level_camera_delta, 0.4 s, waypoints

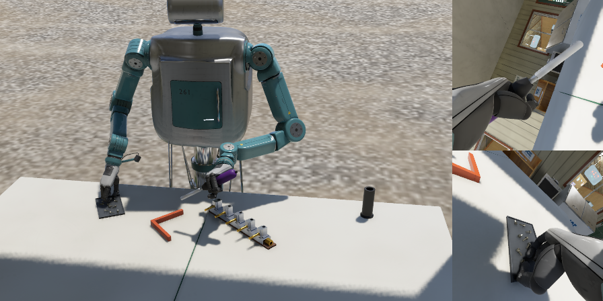R -471 1077 1815, 0 100 0, -38 0 -92, 5, tips 18 33 106, 19 61 108, 6 44 74. L -47 932 1558, 13 65 -75, 48 62 62, 0, tips 36 -63 103, 20 -36 69, 5 -37 68. Base. Camera 1841, -1 43 90, 100 2 0

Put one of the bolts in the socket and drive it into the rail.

R500502500500500500499t500500500i500500500m500500500 L500499500500500500500t499497499i502492488m501490490
